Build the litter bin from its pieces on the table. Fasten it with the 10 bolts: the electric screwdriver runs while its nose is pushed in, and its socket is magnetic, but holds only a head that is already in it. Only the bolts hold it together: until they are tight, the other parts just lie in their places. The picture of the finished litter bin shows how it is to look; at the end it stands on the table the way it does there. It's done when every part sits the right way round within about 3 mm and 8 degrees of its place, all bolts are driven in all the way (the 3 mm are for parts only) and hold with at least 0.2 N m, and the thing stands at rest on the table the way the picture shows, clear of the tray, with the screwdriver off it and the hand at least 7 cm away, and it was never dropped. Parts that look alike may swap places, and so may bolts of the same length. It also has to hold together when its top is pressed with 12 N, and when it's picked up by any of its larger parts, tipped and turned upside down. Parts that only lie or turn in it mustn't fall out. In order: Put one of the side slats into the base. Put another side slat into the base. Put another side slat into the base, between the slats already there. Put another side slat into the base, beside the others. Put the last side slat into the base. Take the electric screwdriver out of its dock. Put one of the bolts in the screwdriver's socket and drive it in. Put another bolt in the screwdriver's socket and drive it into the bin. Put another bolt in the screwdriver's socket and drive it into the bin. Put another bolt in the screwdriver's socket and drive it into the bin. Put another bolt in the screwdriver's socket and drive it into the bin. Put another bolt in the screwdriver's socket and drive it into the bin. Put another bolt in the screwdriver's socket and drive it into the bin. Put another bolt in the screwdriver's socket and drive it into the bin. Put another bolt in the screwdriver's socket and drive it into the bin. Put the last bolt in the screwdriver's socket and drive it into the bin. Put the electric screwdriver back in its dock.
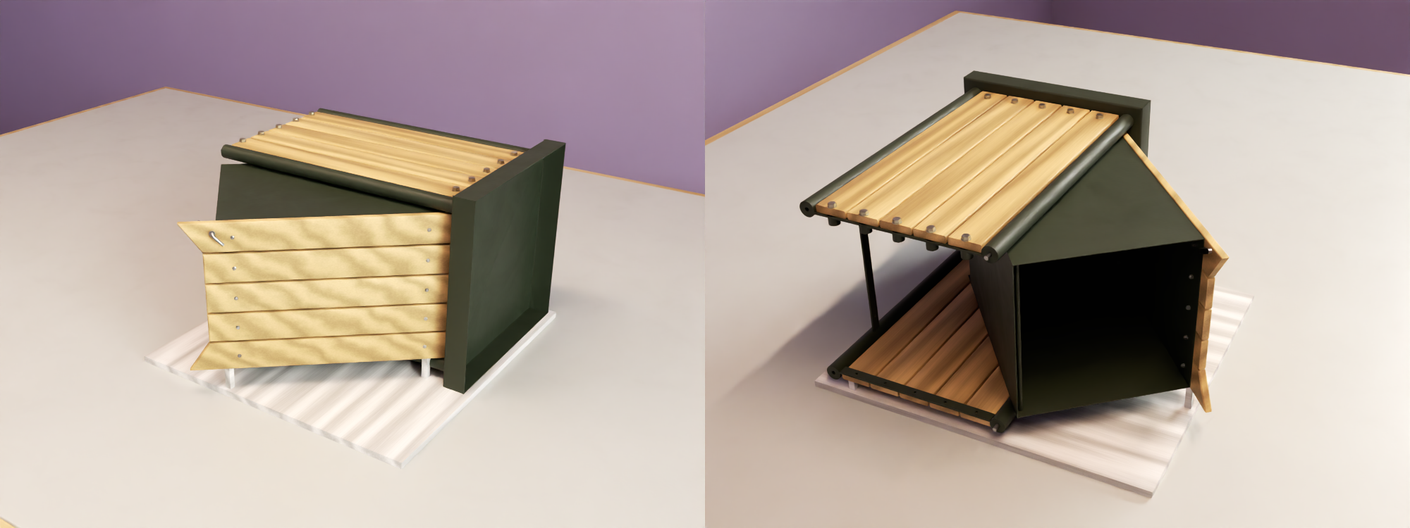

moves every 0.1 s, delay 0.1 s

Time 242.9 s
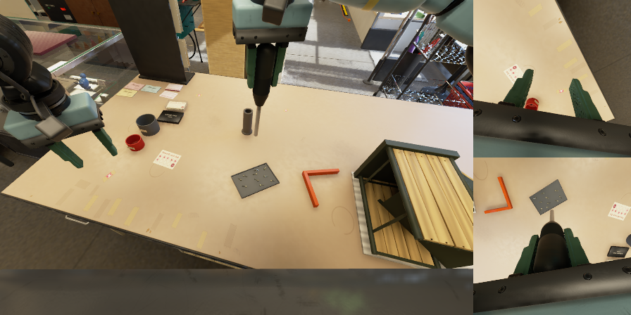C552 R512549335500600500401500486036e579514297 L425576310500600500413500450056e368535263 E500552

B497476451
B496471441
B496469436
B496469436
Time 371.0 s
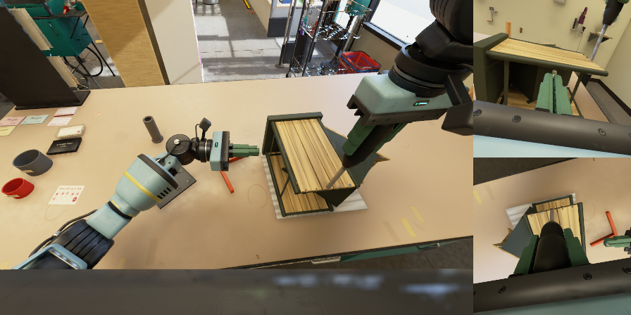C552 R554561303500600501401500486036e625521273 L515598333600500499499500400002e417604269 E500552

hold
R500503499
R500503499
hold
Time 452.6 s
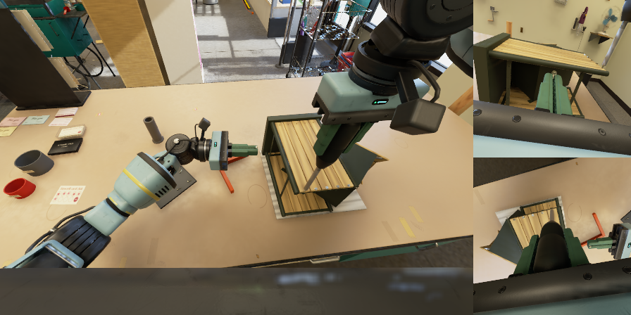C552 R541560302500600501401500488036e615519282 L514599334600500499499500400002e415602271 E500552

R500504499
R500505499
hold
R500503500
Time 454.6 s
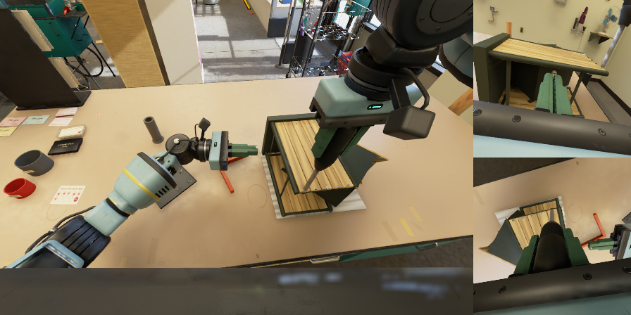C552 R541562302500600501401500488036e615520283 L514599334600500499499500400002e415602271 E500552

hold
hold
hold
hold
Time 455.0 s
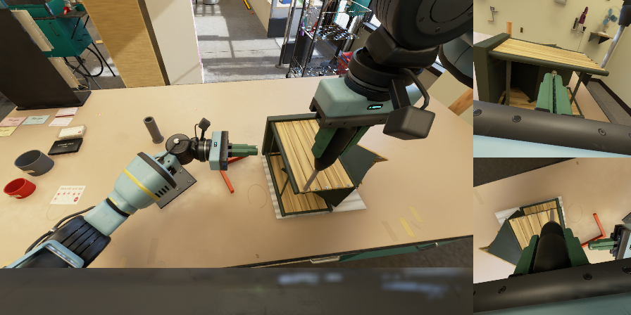C552 R541562302500600501401500488036e615520283 L514599334600500499499500400002e415602271 E500552

hold
hold
R499504499
hold
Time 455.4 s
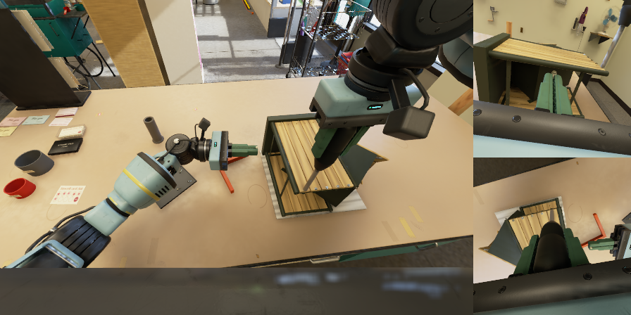C552 R541562302500600501401500488036e615520283 L514599334600500499499500400002e415602271 E500552

hold
R500503500
hold
hold
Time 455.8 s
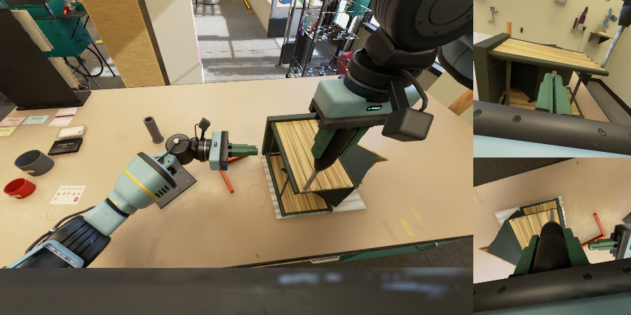C552 R540562302500600501401500488036e615520283 L514599334600500499499500400002e415602271 E500552

hold
R500504500
hold
hold
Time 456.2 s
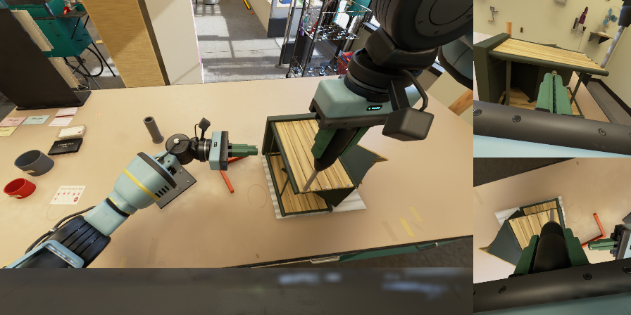C552 R541563302500600501401500488036e615520283 L514599334600500499499500400002e415602271 E500552

hold
R500504500
hold
hold
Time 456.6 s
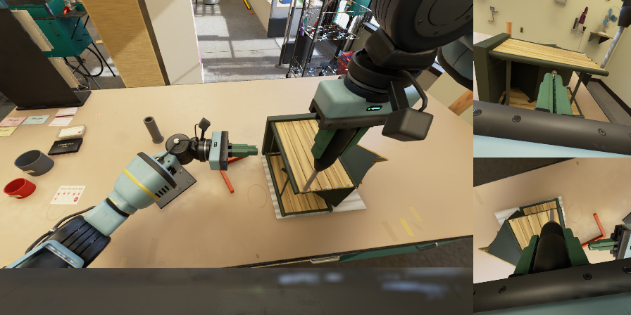C552 R541563302500600501401500488036e615520283 L514599334600500499499500400002e415602271 E500552

hold
hold
hold
hold
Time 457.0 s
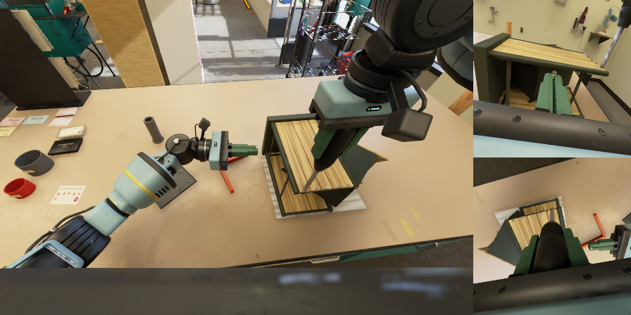C552 R541563302500600501401500488036e615520283 L514599334600500499499500400002e415602271 E500552

R499504500
hold
hold
hold
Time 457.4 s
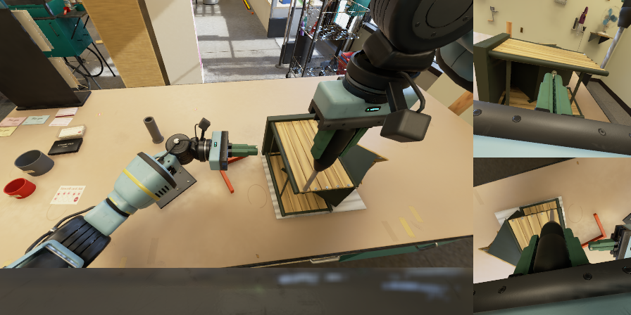C552 R540563302500600501401500488036e615520283 L514599334600500499499500400002e415602271 E500552

R500504499
hold
hold
hold
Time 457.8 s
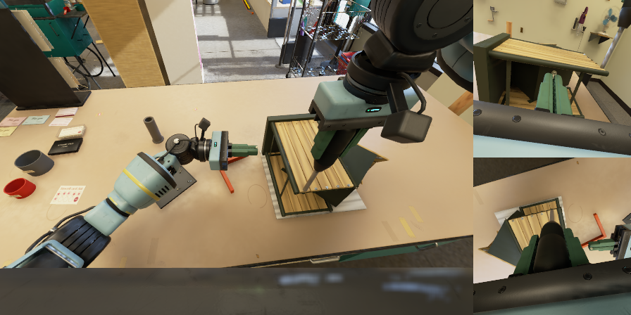C552 R541563302500600501401500488036e615520283 L514599334600500499499500400002e415602271 E500552

hold
hold
hold
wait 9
R500501500
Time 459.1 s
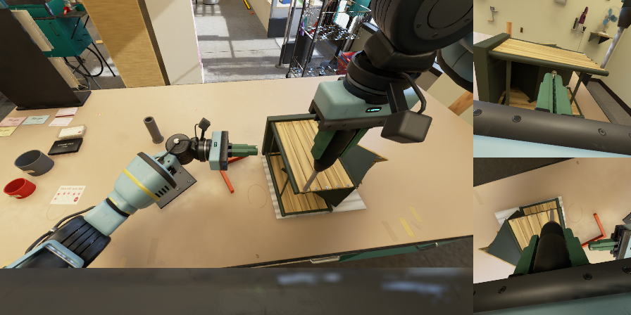C552 R541563302500600501401500488036e615520283 L514599334600500499499500400002e415602271 E500552

R499498500
R499495500
R500492500
R500485501
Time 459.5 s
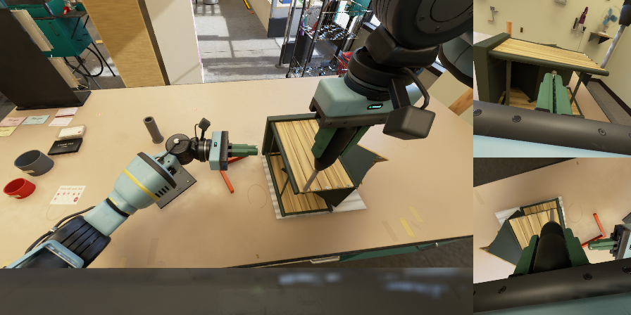C552 R540561302500600500401500488036e614519283 L514599334600500499499500400002e415602271 E500552

R499479502e497488498
R492479508
R484481517
R476487527
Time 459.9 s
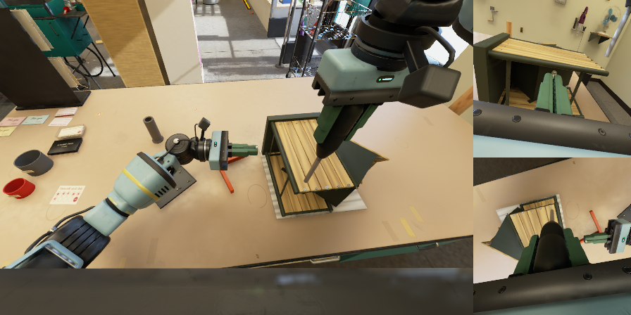C552 R538553304500600500401500488036e612515283 L514598334600500499499500400002e415602271 E500552

R471493535
R468497537
R467497537e461495517
R469497536
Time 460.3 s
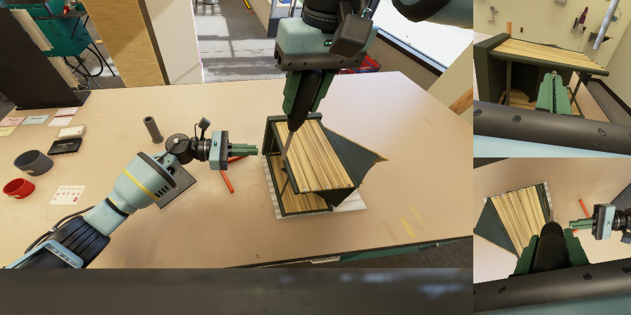C552 R523550321500600500401500488036e593512293 L514598334600500499499500400002e415602271 E500552

R473498535
R479499529
R485500520
R492500511
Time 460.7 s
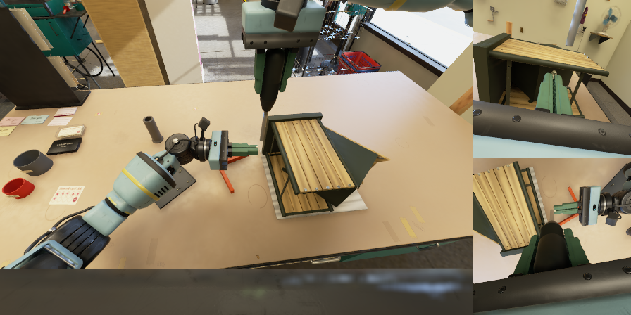C552 R514549332500600500401500488036e582512296 L514598334600500499499500400002e415602271 E500552

hold
R500499500
hold
hold
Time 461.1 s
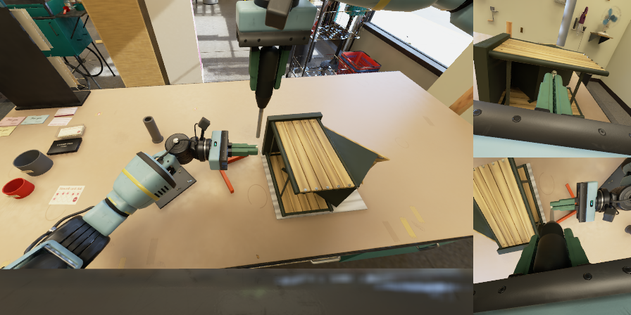C552 R513549334500600500401500488036e579512297 L514598334600500499499500400002e415602271 E500552

hold
hold
hold
hold
hold
hold
hold
hold
R500499500
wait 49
L500499500500500500508
L500495500
L499490501
L499485502
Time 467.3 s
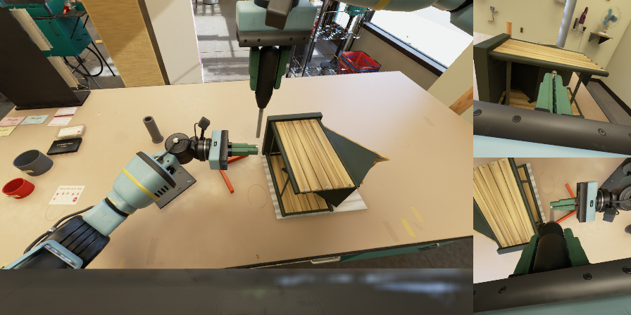C552 R513549334500600500401500488036e579512297 L514597334600500499499500400002e415602271 E500552

L500482502
L501485501
L500490501
L500492500
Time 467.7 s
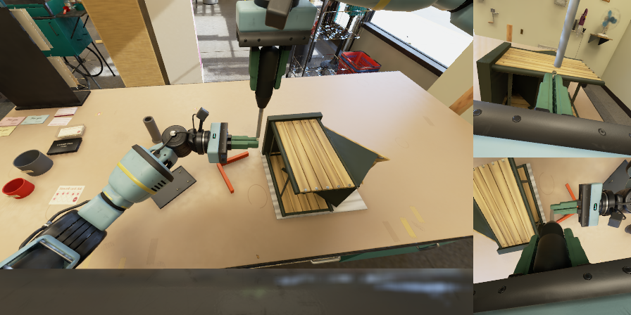C552 R513549334500600500401500488036e579512297 L514591334600500499499500400002e414599273 E500552

L499492499
L500493499
L501493499500501499508
L500494499
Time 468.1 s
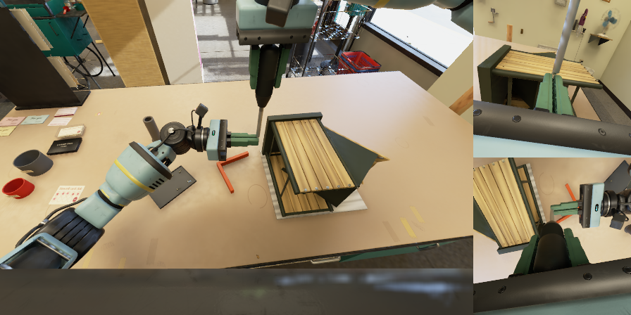C552 R513549334500600500401500488036e579512297 L514588334600501499499500400003e413598274 E500552

hold
hold
L500497500
hold
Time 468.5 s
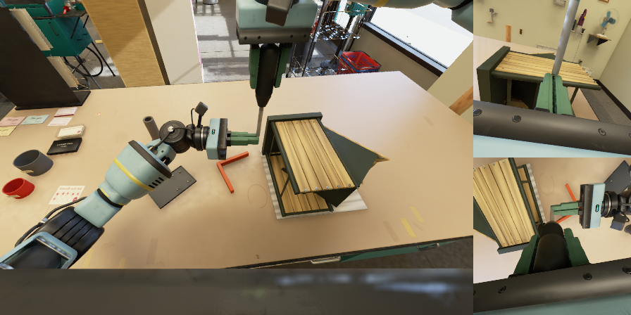C552 R513548334500600500401500488036e579512297 L514587334600500499499500400002e413598274 E500552

L501497500
hold
hold
hold
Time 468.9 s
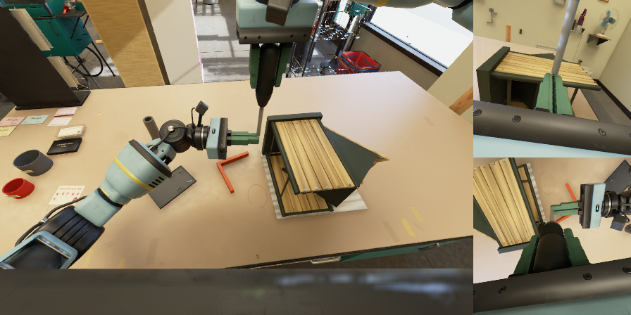C552 R513548334500600501401500488036e579512297 L514587334600501498498500400002e413598275 E500552

hold
L499499500
L499501500
hold
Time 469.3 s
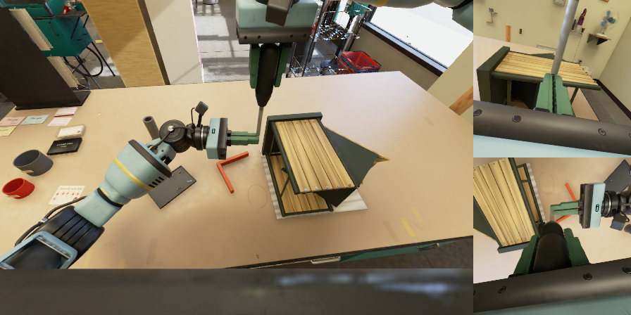C552 R513548334499600501401500488036e579512297 L514587334600501498498500400002e413598274 E500552

hold
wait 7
L500497499
hold
L500497499
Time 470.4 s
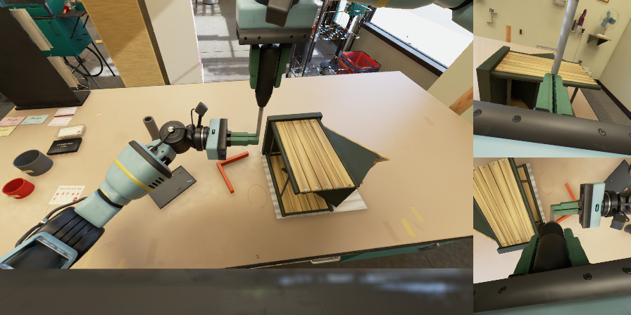C552 R513548334499600500401499488036e579512297 L514587334600500499499500400002e413598274 E500552

L500497499
hold
L500497500
L500497500
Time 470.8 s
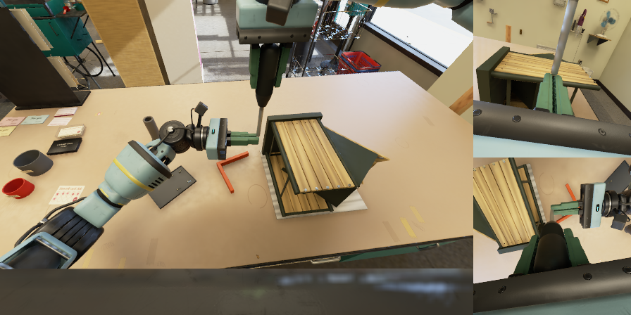C552 R513548334500600500401500488036e579512297 L514587334600500499499500400002e412598274 E500552

L499497500
hold
L500498500
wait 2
L500499500
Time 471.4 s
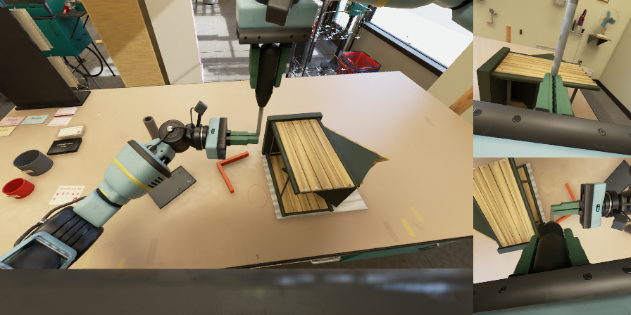C552 R513548334500600500401500488036e579512297 L513587334600500499499500400002e412598274 E500552

L501500500
L501501500
L500502499
L500501499
hold
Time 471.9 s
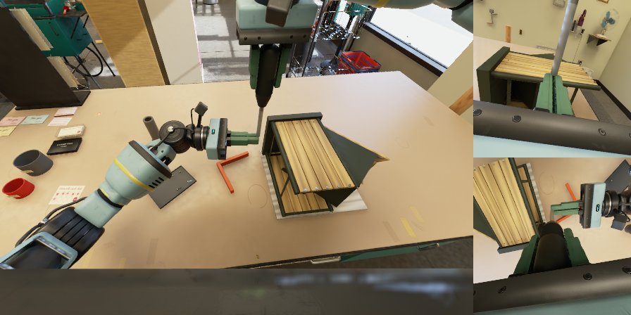C552 R513549334500600500401500488036e579512297 L514587334600500499499500400002e413598274 E500552

hold
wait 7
L500499500500500500514
L500500500500500500508
hold
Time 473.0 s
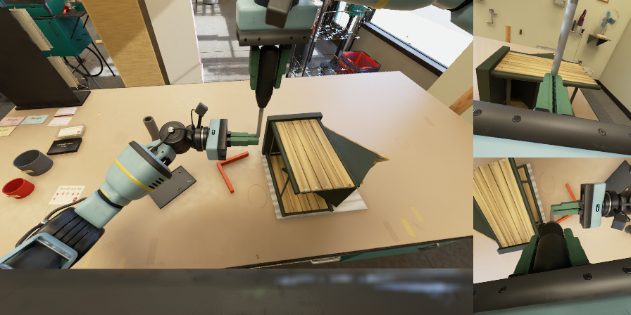C552 R513549334500600500401500488036e579512297 L514588334600500499499500400004e413598274 E500552

hold
L499502500
L493503500
L486505499
